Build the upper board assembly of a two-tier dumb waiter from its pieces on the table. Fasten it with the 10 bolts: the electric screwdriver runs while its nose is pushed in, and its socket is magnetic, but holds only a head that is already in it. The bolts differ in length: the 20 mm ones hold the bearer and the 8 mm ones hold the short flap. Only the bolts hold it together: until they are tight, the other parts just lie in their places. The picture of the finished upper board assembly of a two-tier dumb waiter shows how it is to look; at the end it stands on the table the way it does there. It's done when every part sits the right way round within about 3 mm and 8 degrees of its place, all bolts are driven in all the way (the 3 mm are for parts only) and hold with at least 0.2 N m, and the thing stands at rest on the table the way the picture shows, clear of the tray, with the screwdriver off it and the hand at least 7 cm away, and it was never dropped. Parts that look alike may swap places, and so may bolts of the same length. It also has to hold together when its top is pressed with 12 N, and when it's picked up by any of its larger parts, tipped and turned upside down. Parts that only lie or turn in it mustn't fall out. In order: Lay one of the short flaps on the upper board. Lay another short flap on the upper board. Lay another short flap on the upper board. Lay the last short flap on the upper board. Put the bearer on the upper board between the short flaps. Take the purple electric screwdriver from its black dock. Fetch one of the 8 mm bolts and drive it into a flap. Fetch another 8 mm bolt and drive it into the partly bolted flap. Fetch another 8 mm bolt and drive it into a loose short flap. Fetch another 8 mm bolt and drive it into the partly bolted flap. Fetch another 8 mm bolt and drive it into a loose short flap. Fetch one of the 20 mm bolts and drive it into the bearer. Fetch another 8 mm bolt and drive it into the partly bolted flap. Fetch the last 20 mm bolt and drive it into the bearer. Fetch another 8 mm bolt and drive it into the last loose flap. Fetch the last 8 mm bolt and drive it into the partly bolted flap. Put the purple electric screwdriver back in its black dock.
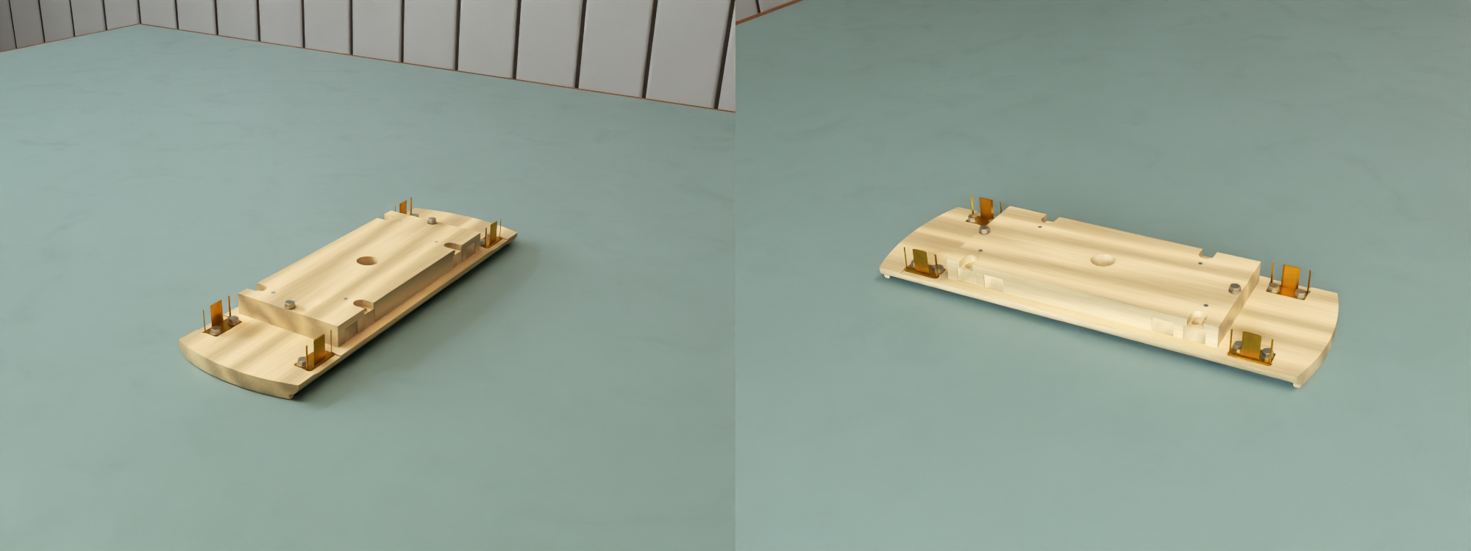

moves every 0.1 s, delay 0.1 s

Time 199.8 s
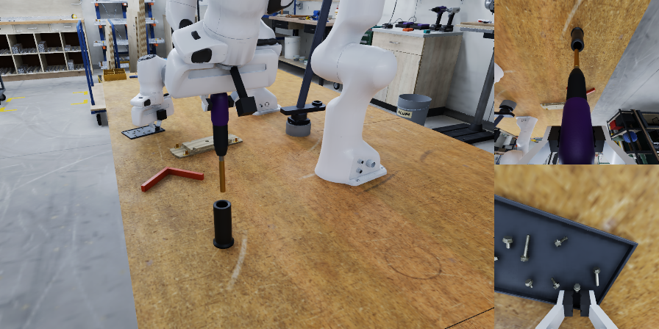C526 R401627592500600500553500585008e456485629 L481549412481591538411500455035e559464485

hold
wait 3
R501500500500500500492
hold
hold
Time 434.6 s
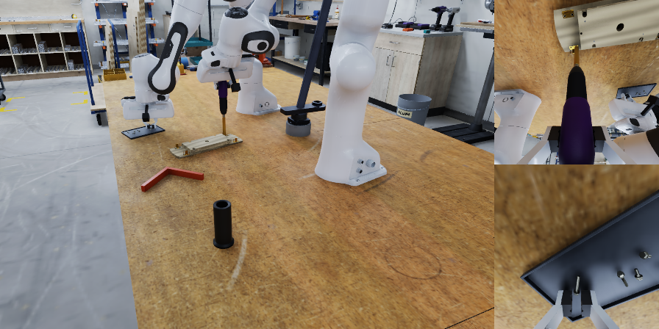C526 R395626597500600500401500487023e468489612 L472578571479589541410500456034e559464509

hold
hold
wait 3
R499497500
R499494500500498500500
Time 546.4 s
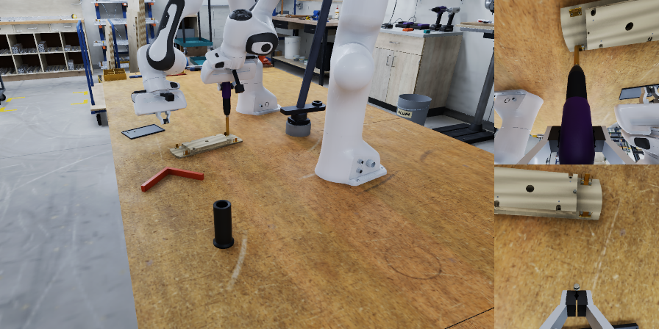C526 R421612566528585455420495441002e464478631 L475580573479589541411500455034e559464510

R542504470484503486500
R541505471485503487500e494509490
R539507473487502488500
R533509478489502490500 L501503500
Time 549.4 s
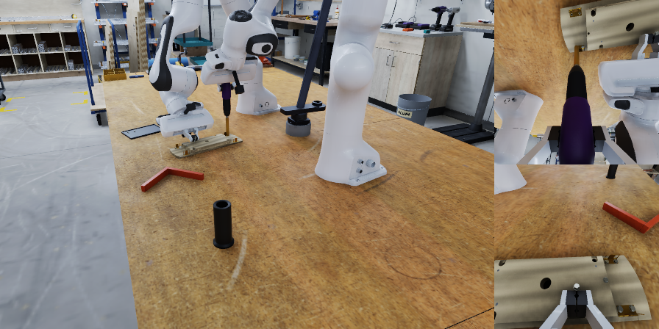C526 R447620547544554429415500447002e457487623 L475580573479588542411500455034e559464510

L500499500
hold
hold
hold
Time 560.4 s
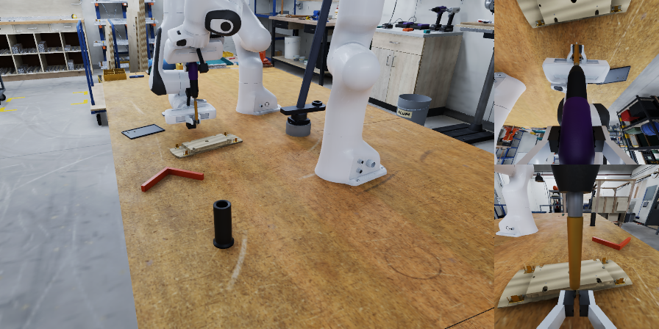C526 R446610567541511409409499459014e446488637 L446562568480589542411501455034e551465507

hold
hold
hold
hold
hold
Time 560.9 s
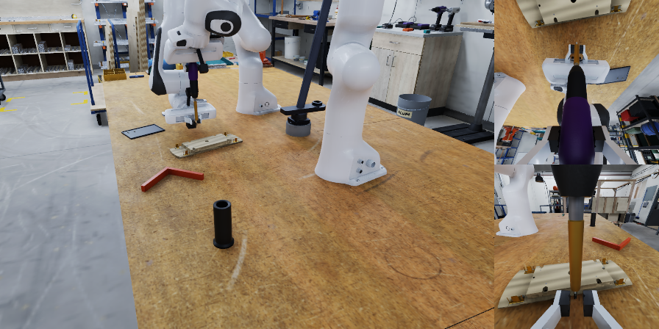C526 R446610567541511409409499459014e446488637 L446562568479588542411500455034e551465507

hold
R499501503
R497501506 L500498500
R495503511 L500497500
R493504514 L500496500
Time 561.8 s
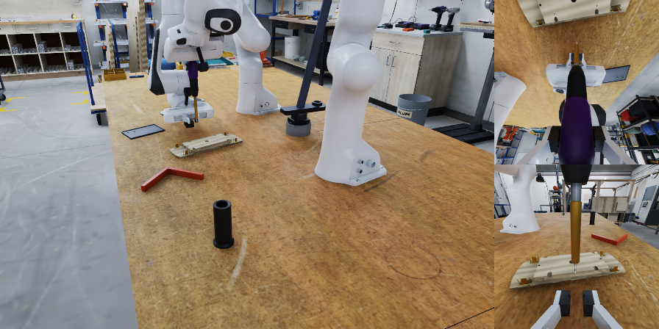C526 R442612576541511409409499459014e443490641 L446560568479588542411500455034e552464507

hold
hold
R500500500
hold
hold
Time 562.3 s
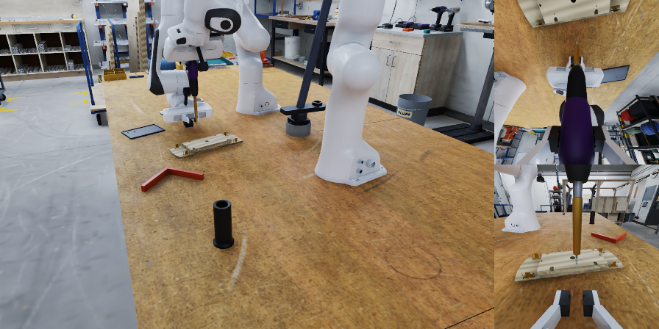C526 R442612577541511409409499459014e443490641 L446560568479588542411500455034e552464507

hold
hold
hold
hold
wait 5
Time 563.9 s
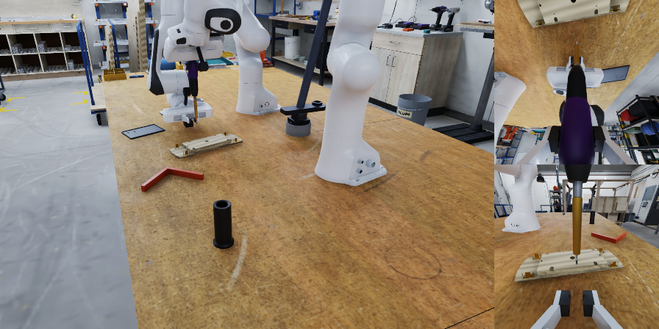C526 R442612577541511409409499459014e443490641 L446560568479588542411500455034e552464507

hold
hold
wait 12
R500499500 L503500499
R500496499 L507501498
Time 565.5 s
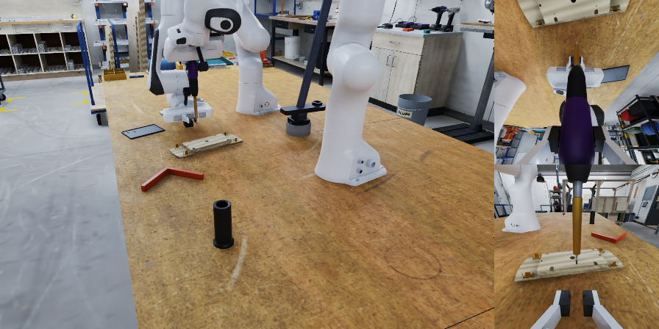C526 R442612577541511409409499459014e443490641 L446560568479588542411500455034e553464507

R499492499500500502500 L516505496
R497490500500499505494 L525509495
R493490501500498512500 L536512493
R488491502500497520500 L544513492500500500500
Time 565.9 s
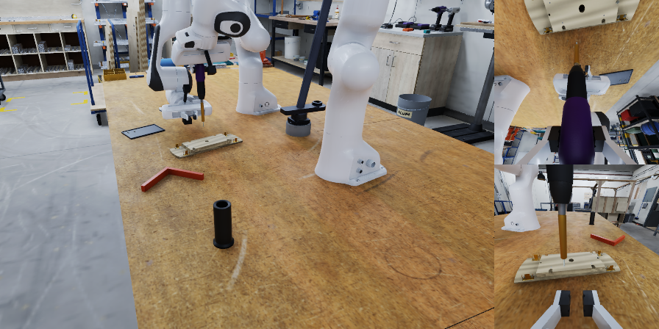C526 R441608577541514410410491458010e447486642 L457564566479588542411500455034e561464507

R483492502500495527500 L542511491
R481495503501492532500 L535509492500500500500
R480496503501490534500 L524506494
R480496502501489534500 L515504497
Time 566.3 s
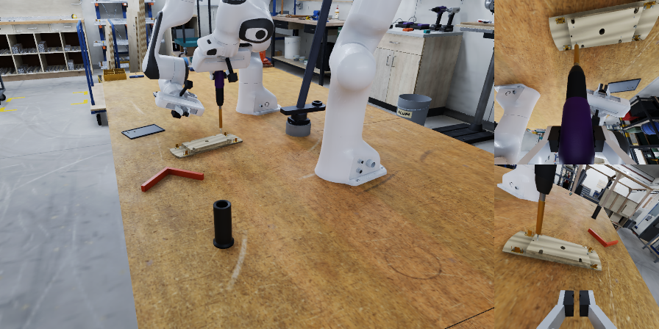C526 R433606579540533414428453449006e455479643 L472568562478588543411499455034e573464505

R480497501501488534500 L507501499
R480498501502486533500
R480499501502484532500 L500499500
R479501501502483531500
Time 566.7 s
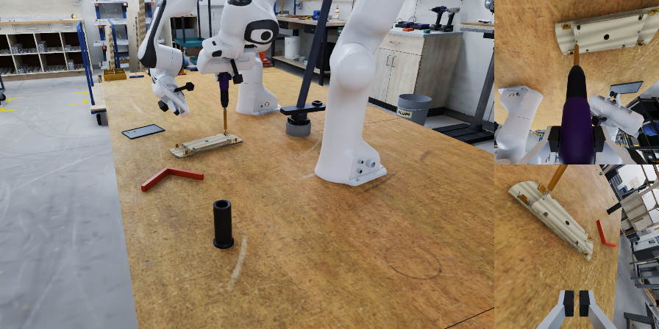C526 R424605580536553423472428437006e461475643 L474569562478588542411500455034e574464505

R479504501503482530500
R478507502503480529500
R478508503504478528500
R479508503505478527500
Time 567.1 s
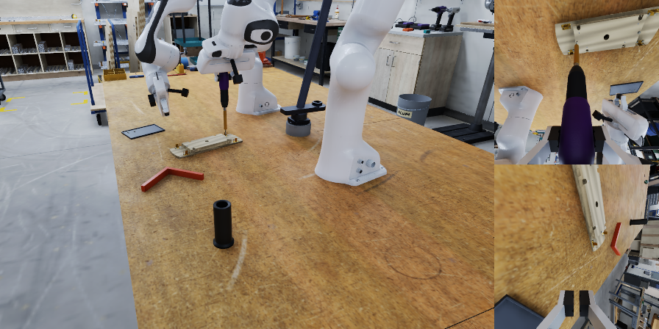C526 R414607581530571436525430433006e461475642 L474569562478588542411500455034e574464505

R479508502505476525500
R478508503505475524500
R478509504506474523500
R479508504506473522500
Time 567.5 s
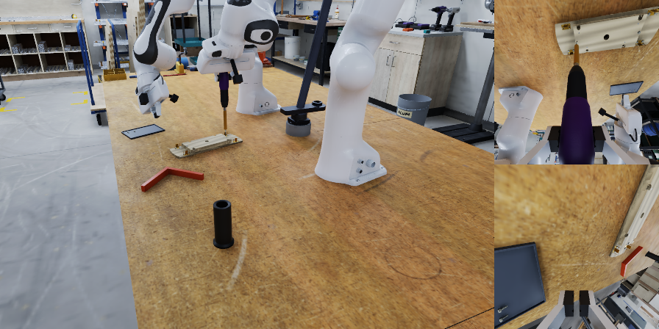C526 R404610582523585452571452448006e460477638 L474569562478588542411500455034e574464505

R480509503507472520500
R479509504508471519500
R480509503509470517500
R480508502509470515500
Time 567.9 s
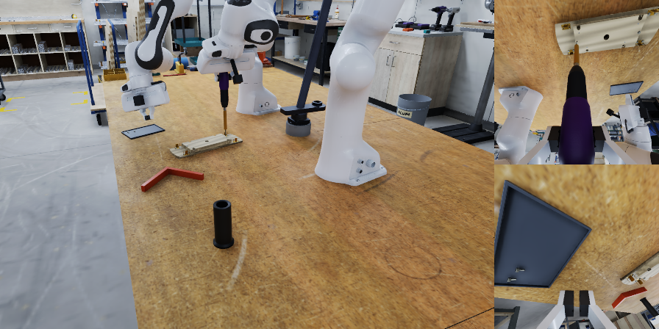C526 R395613584514595471596480483006e458480635 L474569562478588542411500455034e574464505

R480508501510469514500
R479509503511469513500e498510484
R479509503511471511500
R481509503510473509500
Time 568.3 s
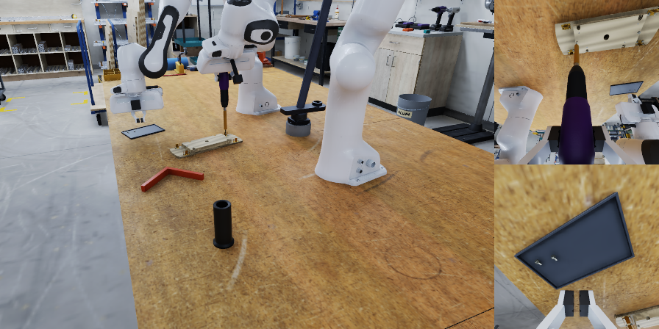C526 R386617585505599490596497528006e456485629 L474569562478588542411500455034e574464505

R486509503508479506500
R491510502506486504500
R495509501503493502500
R499507500
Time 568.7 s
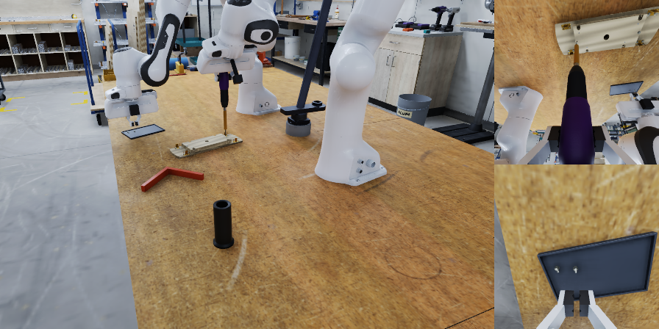C526 R381621586500600500587500550006e454489625 L474569562478588542411500455034e574464505

hold
hold
hold
hold
hold
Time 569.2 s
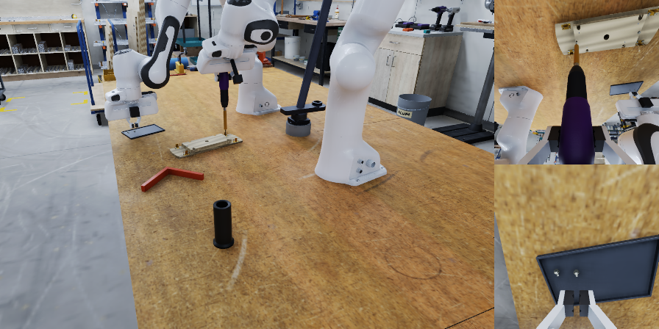C526 R382621585500600500587500549006e454489625 L474569562478588543411500455034e574464505

hold
hold
hold
hold
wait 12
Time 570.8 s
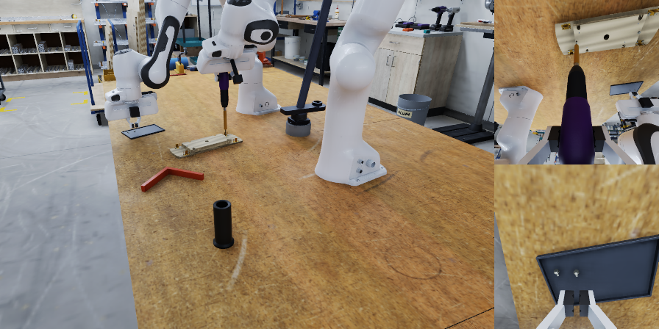C526 R382621585500600500587500549006e454489625 L474569562478588543411500455034e574464505

hold
hold
hold
hold
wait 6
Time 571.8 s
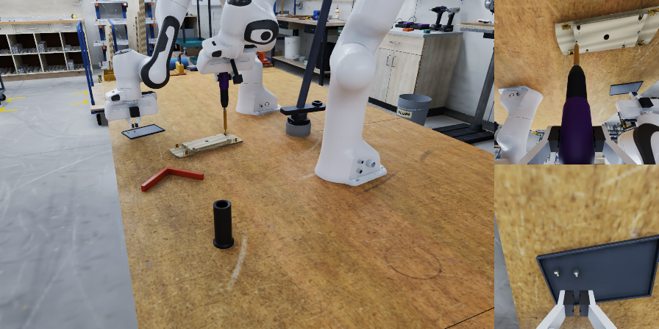C526 R382621585500600500587500549006e454489625 L474569562478588543411500455034e574464505

hold
hold
hold
hold
hold
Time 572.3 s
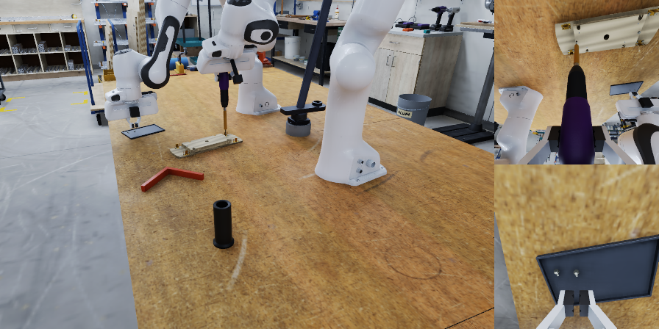C526 R382621585500600500587500549006e454489625 L474569562478588543411500455034e574464505

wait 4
R500501500
R500504500501499500500 L500501500
R500507500501497500500 L501502500
R500510500500497500500 L501503501
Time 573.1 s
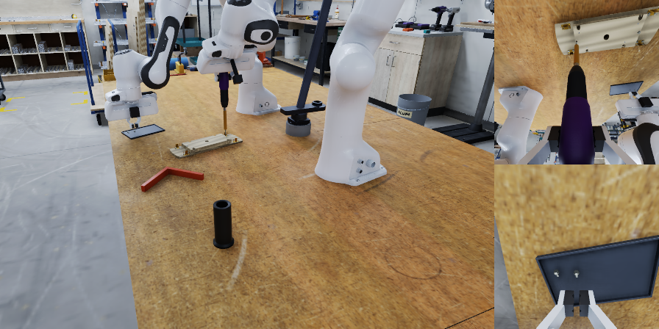C526 R382622585500600501586499550006e453490624 L474569562478588542411500455034e574464505

R499511500 L500503501
R499509500500499500500 L500503501
R500506500 L500502501
R500504500 L500501501
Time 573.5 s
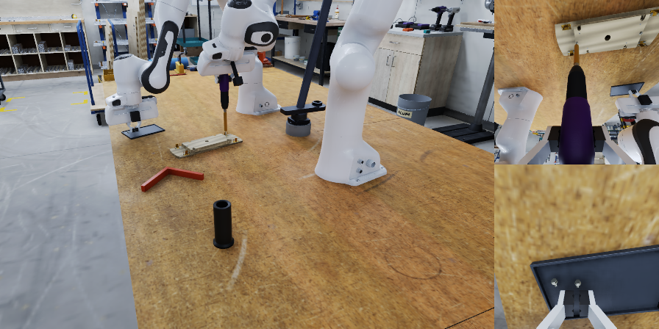C526 R381626585500600501585499553006e451492623 L474571562478588543411500455034e572463506

L500501501
R500501499
L499500500
R500501500 L499500499
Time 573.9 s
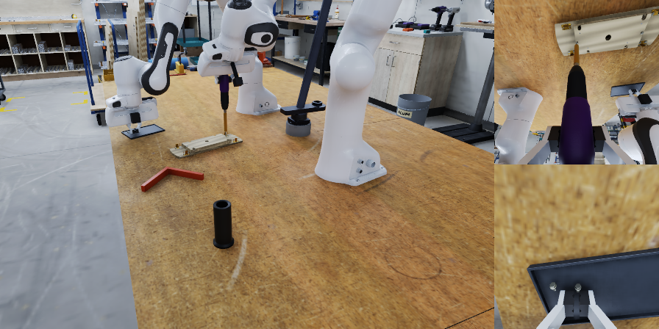C526 R381627585500600501585499553006e451493623 L474571563478588542411500455034e572463506

R500501500 L499500498
L500501498
L501501499
L501501501
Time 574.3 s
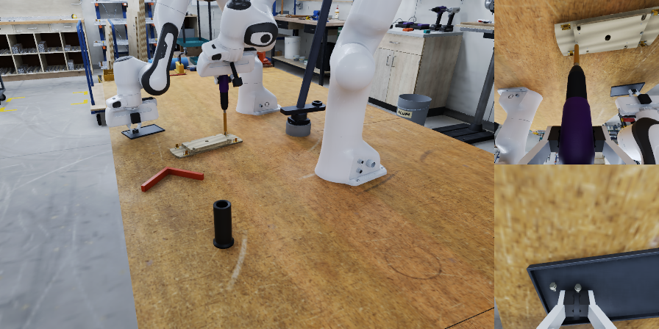C526 R381627585500600501585500553006e451493623 L473571562479588543411500455034e572463505

R501501500500500500494 L501502502
L500502501
L500502499
hold
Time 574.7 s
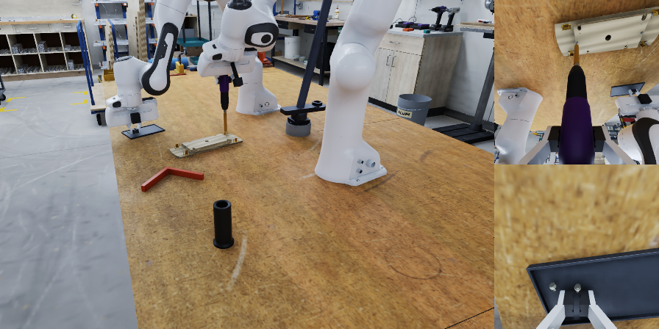C526 R382627585500600500585500553002e451493623 L474571563478588542411500455034e571463506

R500501500
hold
hold
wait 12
R500499500 L500500500
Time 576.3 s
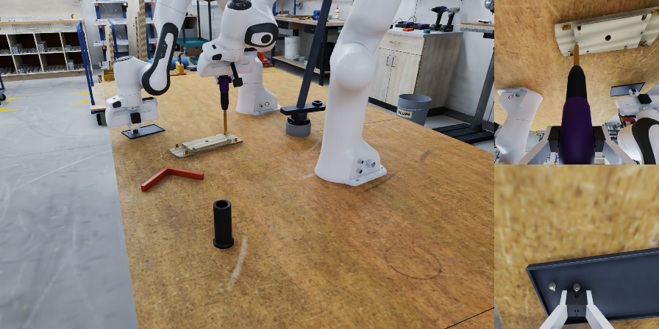C526 R382627585500600500585500553002e451493623 L474571562478588543411500455034e571463506

R500497500 L499498500
R500492500 L499495500
R500489500 L500494500
R500490500 L500495500
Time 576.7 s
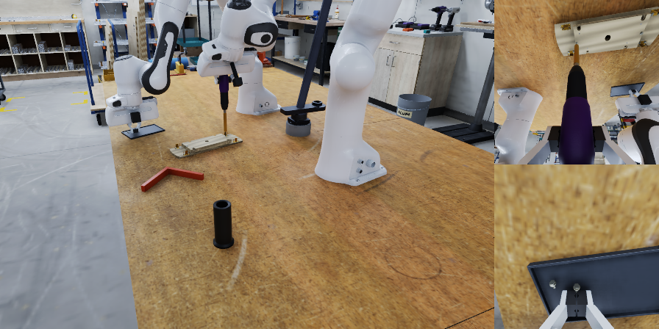C526 R382625585500600500585500553002e452491624 L474571562479588543411500455034e572463505

R500494500 L500497500
R499496500 L500498500
L500498500
R500500500
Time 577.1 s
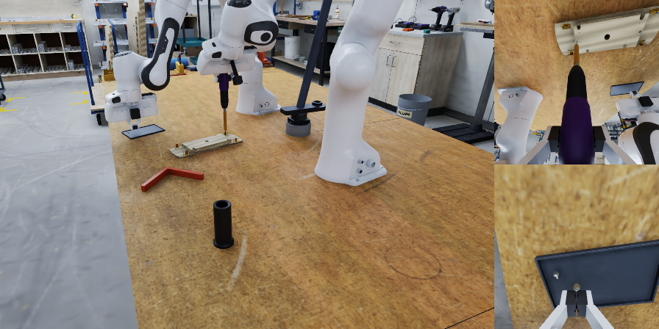C526 R381623585500600501585500553002e453490625 L474570562478588542411500455034e573464505

hold
hold
hold
hold
hold
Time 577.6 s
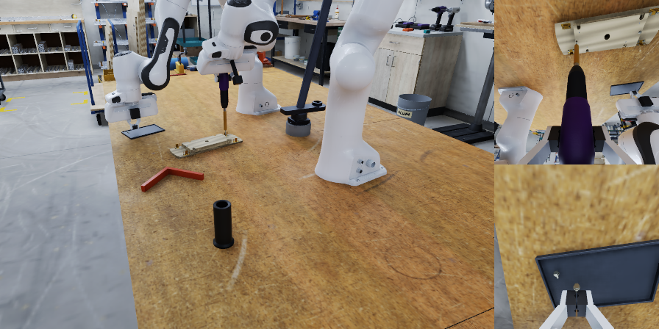C526 R382623585500600501585500553002e453490625 L474569562478588543411500455034e573464505

hold
hold
hold
hold
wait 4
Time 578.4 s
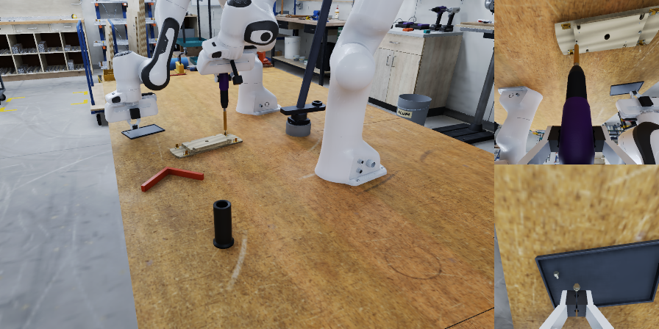C526 R382623585500600501585500553002e453490625 L474570562478588543411500455034e573464505

hold
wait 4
L500500500
L500501500
L500502499
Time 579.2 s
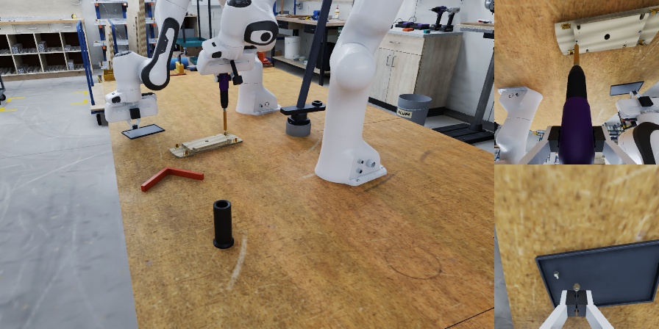C526 R382623585500600501585500553002e453490625 L474570562478588543411500455034e573464505

L500502499
L500501500
L500500501
L501500501
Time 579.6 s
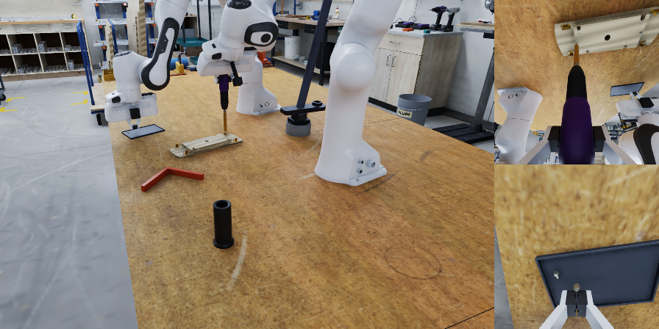C526 R382623585500600501585500553002e453490625 L473571562478588543411500455034e572463506

hold
L500500500
L498500500
hold
